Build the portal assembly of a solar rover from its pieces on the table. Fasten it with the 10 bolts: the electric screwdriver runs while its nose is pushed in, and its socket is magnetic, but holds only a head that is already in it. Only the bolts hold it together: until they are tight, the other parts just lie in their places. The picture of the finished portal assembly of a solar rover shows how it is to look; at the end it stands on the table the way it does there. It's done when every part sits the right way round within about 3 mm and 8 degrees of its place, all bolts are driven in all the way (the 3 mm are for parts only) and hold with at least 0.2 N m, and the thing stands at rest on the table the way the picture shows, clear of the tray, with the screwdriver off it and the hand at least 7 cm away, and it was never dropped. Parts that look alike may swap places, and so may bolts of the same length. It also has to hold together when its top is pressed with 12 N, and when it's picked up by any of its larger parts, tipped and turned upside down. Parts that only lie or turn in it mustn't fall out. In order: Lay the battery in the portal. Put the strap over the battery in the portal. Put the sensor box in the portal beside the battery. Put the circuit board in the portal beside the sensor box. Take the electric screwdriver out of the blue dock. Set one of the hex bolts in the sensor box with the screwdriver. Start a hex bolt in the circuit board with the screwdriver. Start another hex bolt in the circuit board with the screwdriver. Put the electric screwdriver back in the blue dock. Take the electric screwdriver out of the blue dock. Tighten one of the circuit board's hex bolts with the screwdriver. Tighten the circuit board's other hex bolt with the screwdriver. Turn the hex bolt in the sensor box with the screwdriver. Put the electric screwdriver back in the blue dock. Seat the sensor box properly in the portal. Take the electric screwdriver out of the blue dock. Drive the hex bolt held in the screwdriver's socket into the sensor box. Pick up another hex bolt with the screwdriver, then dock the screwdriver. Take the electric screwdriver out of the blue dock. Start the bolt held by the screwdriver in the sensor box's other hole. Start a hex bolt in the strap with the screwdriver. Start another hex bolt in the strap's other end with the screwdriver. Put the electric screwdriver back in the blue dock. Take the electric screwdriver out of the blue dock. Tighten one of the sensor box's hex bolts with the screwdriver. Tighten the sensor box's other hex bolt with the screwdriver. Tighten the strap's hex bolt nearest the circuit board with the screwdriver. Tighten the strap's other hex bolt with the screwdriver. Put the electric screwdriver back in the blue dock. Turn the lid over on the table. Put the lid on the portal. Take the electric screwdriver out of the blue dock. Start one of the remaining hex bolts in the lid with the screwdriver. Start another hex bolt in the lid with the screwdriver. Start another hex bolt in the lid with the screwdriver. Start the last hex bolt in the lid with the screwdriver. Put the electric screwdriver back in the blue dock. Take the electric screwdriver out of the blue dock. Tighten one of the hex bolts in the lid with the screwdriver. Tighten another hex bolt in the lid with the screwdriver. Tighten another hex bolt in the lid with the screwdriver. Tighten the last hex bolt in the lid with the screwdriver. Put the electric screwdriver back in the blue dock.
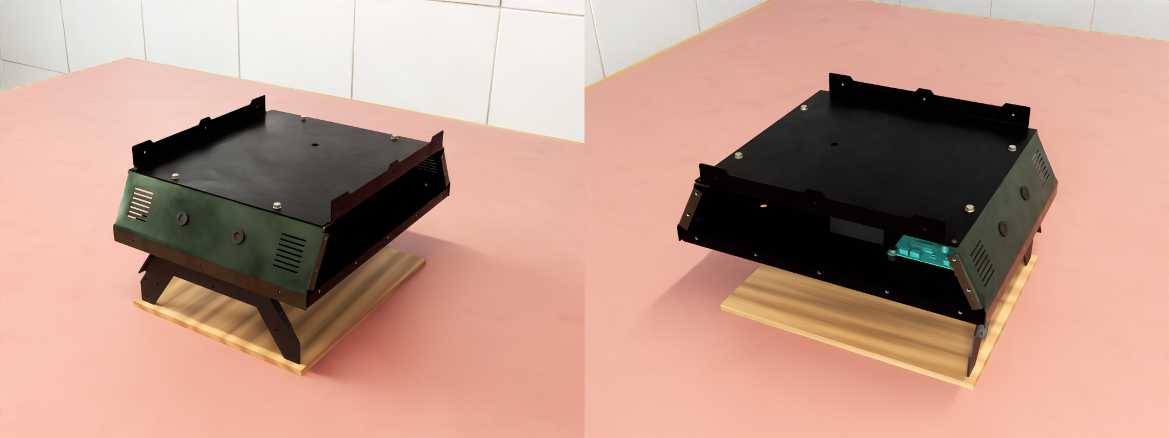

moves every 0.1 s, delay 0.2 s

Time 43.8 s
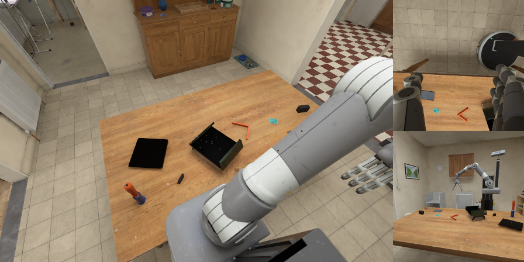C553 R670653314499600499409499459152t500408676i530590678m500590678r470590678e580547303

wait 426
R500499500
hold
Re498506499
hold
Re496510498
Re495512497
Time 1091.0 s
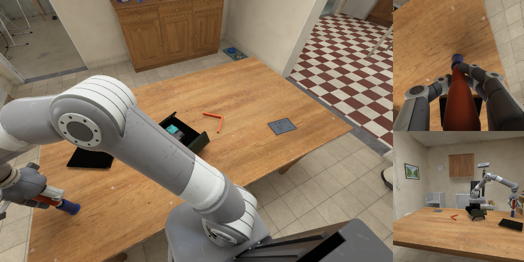C553 R367658294496600501400496508018t500478675i530507678m500519677r470594676e462551296

R500502500
R500502500
R500502500
R500501501
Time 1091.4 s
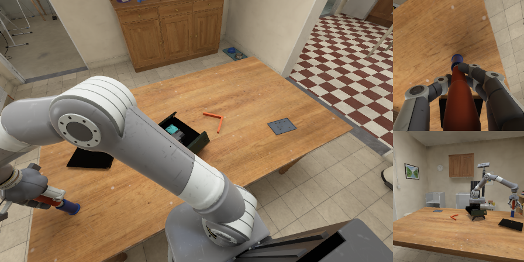C553 R367659294496600501400496508018t500478675i530507678m500519677r470594676e461552297

R500501501
R501502501
R501503500
R500499500
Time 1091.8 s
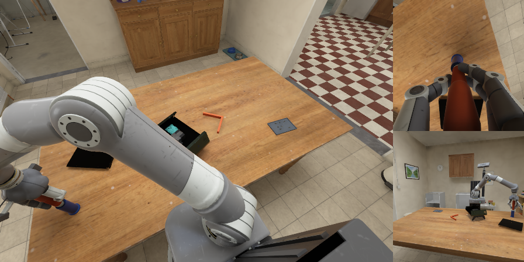C553 R367660294496600501400496508017t500478675i530507678m500519677r470594676e461552297

R500498500
hold
hold
hold
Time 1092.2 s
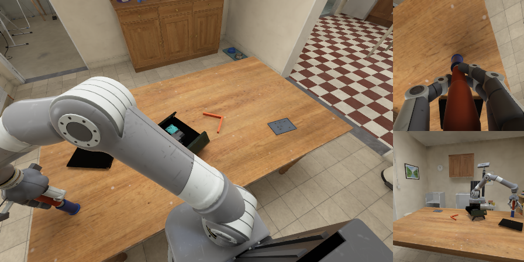C553 R367660294496600501400496508018t500478675i530507678m500519677r470594676e461552297

hold
R500500500t500518493i500489495m500478491
Rt500507498i500496498m500491497
Rt500499500i500501500m500501500
Rt500498500i500502500m500502500
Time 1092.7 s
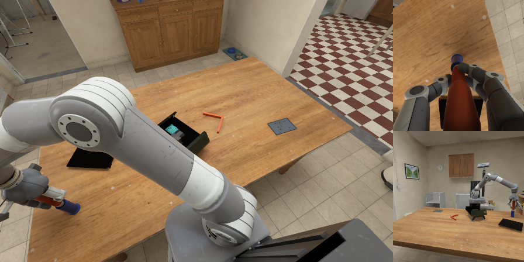C553 R367660294496600501400496508018t500478675i530507678m500519677r470594676e461552297

Rt500497500i500503500m500503500
Rt500497500i500504500m500503500
Rt500488500i500518500m500512500r500513494
Rt500479500i500529499m500519500r500520489
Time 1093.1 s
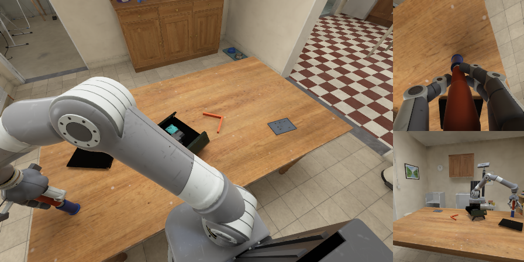C553 R367660294496600501400496508024t500475675i530510678m500522677r470594676e461552297

R501500500t500484500i500529499m500514500
Rt500493500i500516500r500515490
Ri500505501r500511492
Ri500499501r500509493
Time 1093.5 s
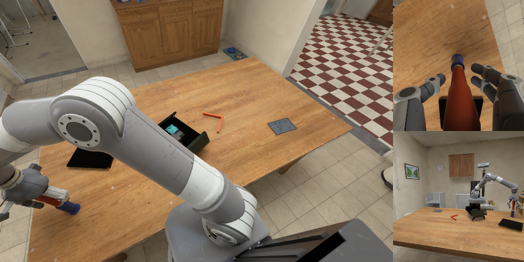C553 R367660294496600501400496508058t500458676i530539677m500539678r470613666e461552297

hold
Rr500503497
hold
hold
Rr500501499
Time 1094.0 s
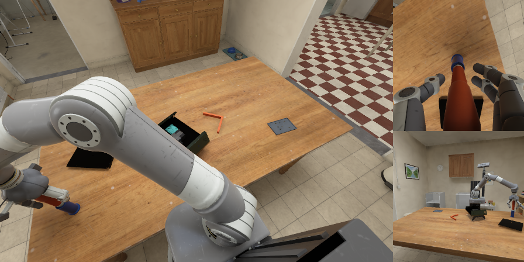C553 R367660294496600501400496508058t500458676i530539678m500540678r470623658e461552297

hold
hold
hold
hold
hold
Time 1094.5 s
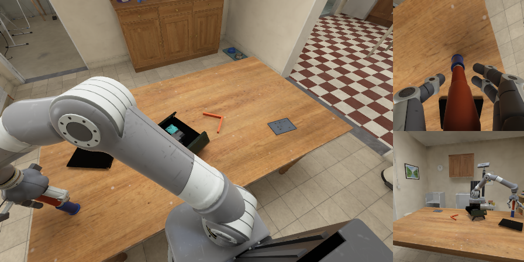C553 R367660294496600501400496508058t500458676i530539678m500540678r470624657e461552297

hold
hold
hold
hold
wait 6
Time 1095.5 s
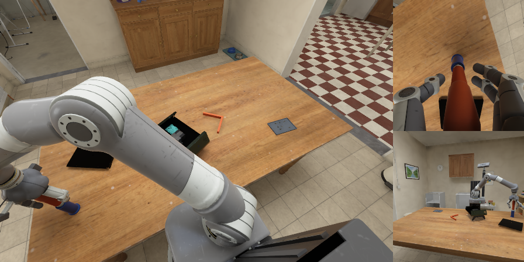C553 R367660294496600501400496508058t500458676i530539678m500540678r470624657e461552297

hold
hold
hold
hold
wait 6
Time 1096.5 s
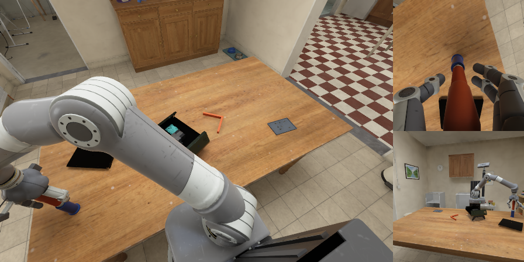C553 R367660294496600501400496508058t500458676i530539678m500540678r470624657e461552297

hold
hold
hold
hold
hold
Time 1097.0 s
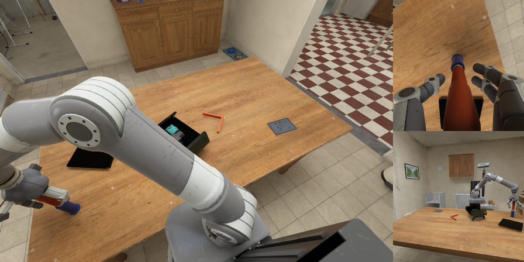C553 R367660294496600501400496508058t500458676i530539678m500540678r470624657e461552297

hold
hold
hold
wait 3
R500496500
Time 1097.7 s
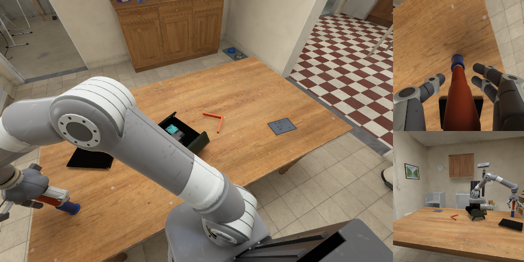C553 R367660294496600501400496508058t500458676i530539678m500540678r470624657e461552297

R500488501
R500477500
R500467500
R500460499
R500457499
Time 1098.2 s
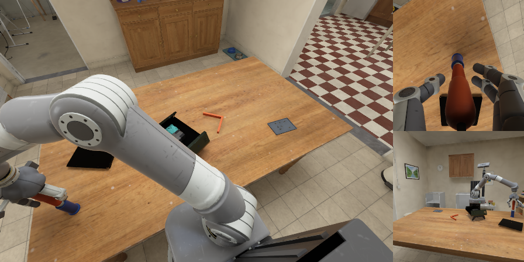C553 R367655294496600501400496508058t500458676i530539678m500540678r470624657e462550296

R501458499
R502463500
R502471501
R501480501
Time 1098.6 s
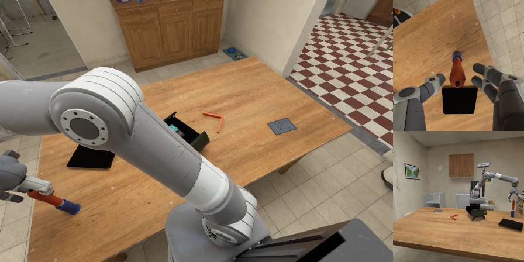C553 R367636294496600501400496508058t500458676i530539678m500540678r470624657e467546294

R500488500
hold
hold
hold
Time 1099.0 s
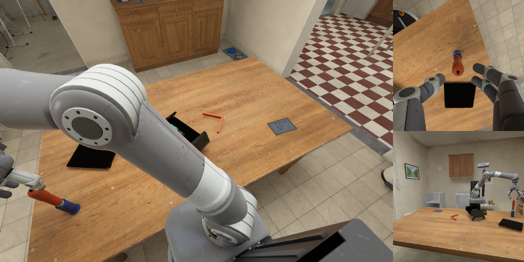C553 R368626294496600501400496508058t500458676i530539678m500540678r470624657e469544293

hold
hold
Rt500496502i500508502m500504502
Rt500482505i500529503m500518504
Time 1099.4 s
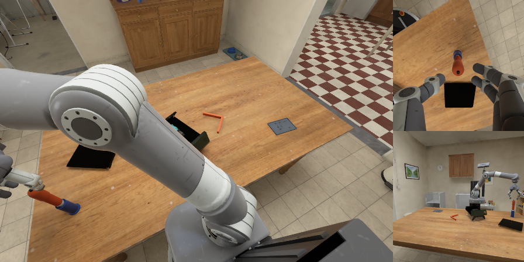C553 R368626294496600501400496508058t500458676i530539678m500540678r470624657e469544293

Rt500468504i500555496m500535503
Rt500458499i500565484m500537499
Rt500464495i500553477m500532496
Rt500479495i500524486
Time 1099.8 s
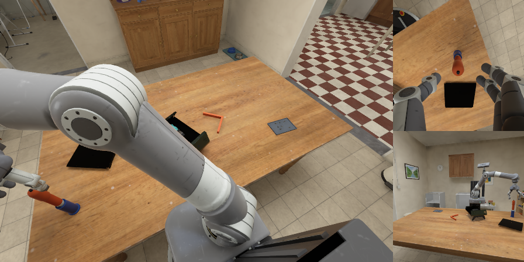C553 R368626294496600501400496508093t500442680i530570681m500558682r470624657e469544293

Rt500490497i500514489
hold
hold
hold
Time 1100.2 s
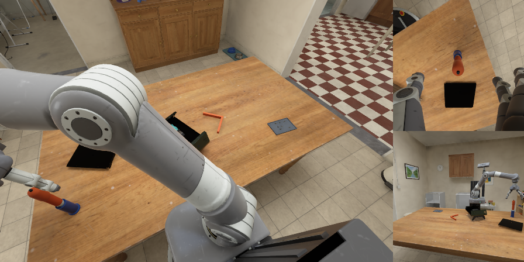C553 R368626294496600501400496508152t500409676i530619661m500590678r470624657e469544293

hold
hold
hold
hold
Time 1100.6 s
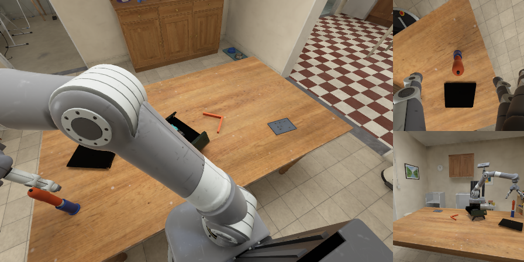C553 R368626294496600501400496508152t500407676i530624657m500590678r470624657e469544293

R504498503500499500500t500509500m500492500
R509497509500497500500t500506502m500495502
R517495516500493500500t500510504i500495504m500484505r500496503
R524494522500490500500t500520505i500493506m500467506r500494505
R530493527499488500500t500520504i500492506m500467504r500492506
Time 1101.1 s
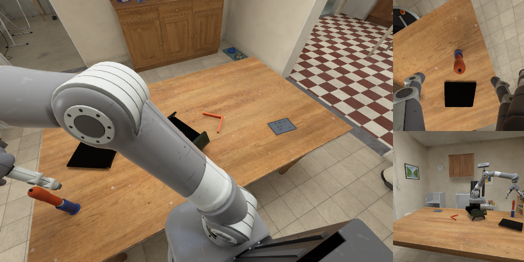C553 R370626296496600501400496506148t500413677i530624657m500585679r470624657e470543293

R535495530499486499500t500524503i500492506m500464500r500492506
R538497532500485499500t500521500i500492506m500472497r500492506
R540500533500485499500t500520498i500492505m500478495r500492505
R539502533500486499500t500536490i500492505m500464481r500492505
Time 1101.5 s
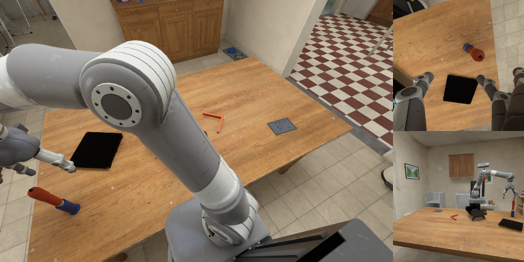C553 R382623307496600500401496487092t500433682i530616664m500548684r470616663e482537296

R537504532500486499500t500538487i500492505m500470483r500492505
R536507531500485499500t500500496i500517488m500523501r500515490
R538510531500485499500
R540512531500486499500r500514489
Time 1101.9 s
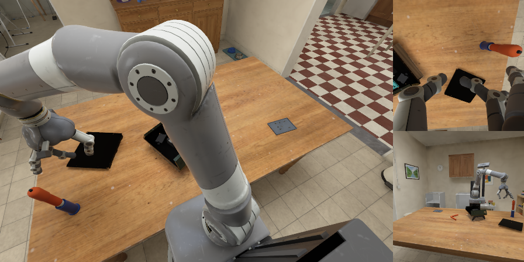C553 R400624321496600499407496465016t500469676i530606670m500507669r470606670e495532296

R541512531501486499500
R540511532501485499500r500503498
R538510532500485499500r500503497
R537511533500486499500r500504496
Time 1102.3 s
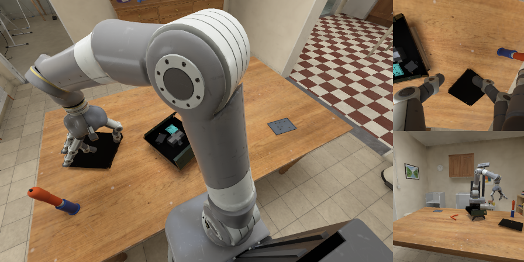C553 R417629335497600498417497444063t500456676i530624657m500542678r470621660e504529295

R536513533501486499500r500502498
R537515532501486499500
R537517531501486499500
R537520530501486499500
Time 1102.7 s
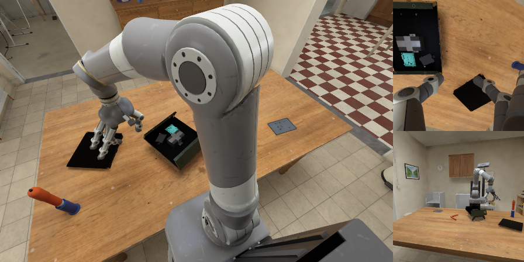C553 R434635349498600498432497426065t500455676i530625657m500543678r470624657e509528295

R536523530500487499500
R531525527500489499500
R524525520501491500500
R516522512501494500500
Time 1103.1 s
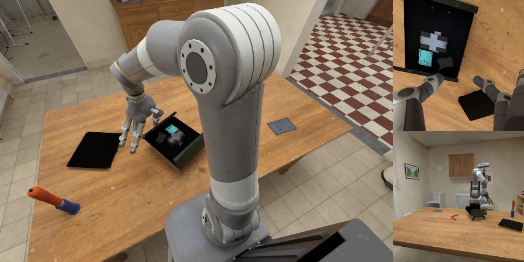C553 R451643363499600498450498413065t500455676i530625657m500543678r470625657e512529300

R509521507501497499500
R503524504501498499500
R500526501
R499523500
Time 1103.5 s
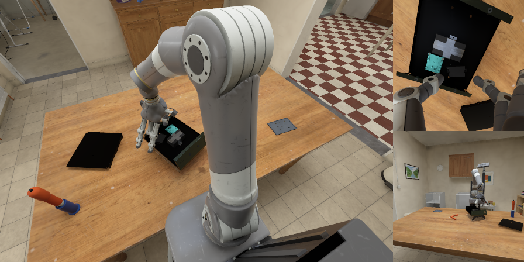C553 R459654370500600498459499409065t500455676i530625657m500543678r470625657e512531307

R500517500
R500511499
hold
hold
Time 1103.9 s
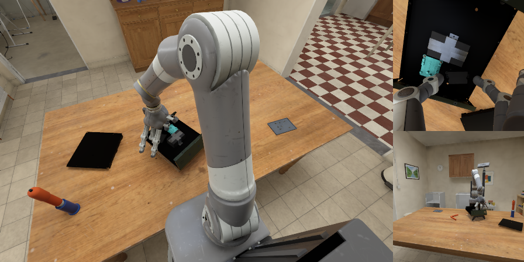C553 R459664370501600499460499408065t500455676i530625657m500543678r470625657e510534312

hold
hold
hold
hold
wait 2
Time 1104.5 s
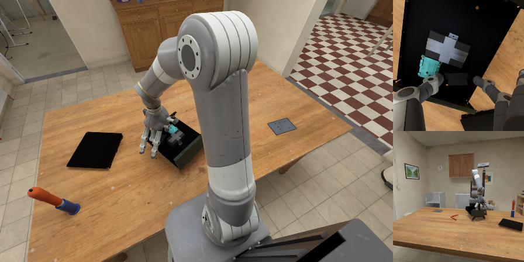C553 R459665370501600499460499408065t500455676i530625657m500543678r470625657e509534313

hold
hold
hold
hold
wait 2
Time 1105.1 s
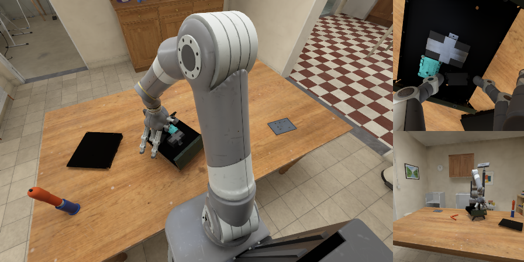C553 R459665370501600499460499408065t500455676i530625657m500543678r470625657e509534313

hold
hold
hold
hold
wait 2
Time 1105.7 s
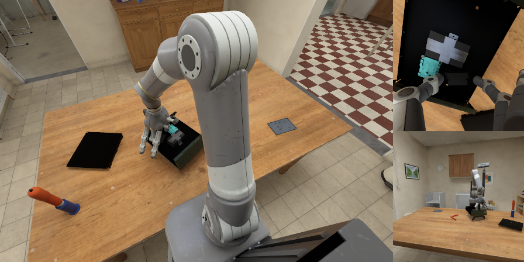C553 R459665370501600499460499408065t500455676i530625657m500543678r470625657e509534313

hold
hold
hold
hold
hold
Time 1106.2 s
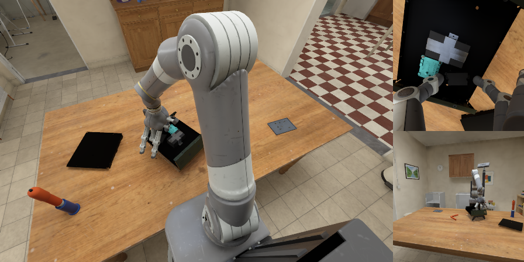C553 R459665370501600499460499408065t500455676i530625657m500543678r470625657e509534313

hold
hold
hold
hold
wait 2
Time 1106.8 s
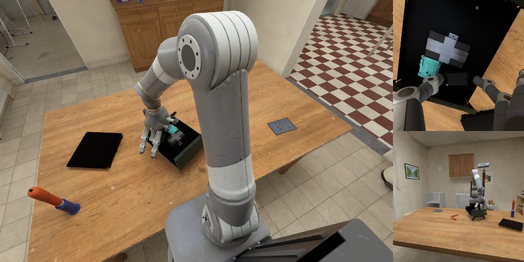C553 R459665370501600499460499408065t500455676i530625657m500543678r470625657e509534313

hold
hold
hold
hold
hold
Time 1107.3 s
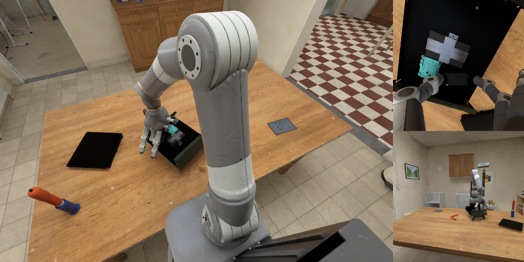C553 R459665370501600499460499408065t500455676i530625657m500543678r470625657e509534313

hold
hold
hold
hold
